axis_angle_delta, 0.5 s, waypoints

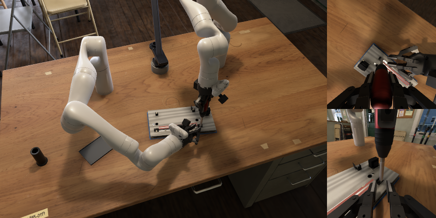R 490 9 57, -46 82 -34, 86 51 5, 22. L 466 52 181, 1 1 -100, 50 -87 -1, 32. Camera 1155 -357 1109, -60 20 -77, 31 95 0

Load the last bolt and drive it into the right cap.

right position: 0.0 0.0 0.0
left position: -0.1 0.1 -0.3; rotation: -0.21 -0.37 0.90 0.2; gripper: 0.0
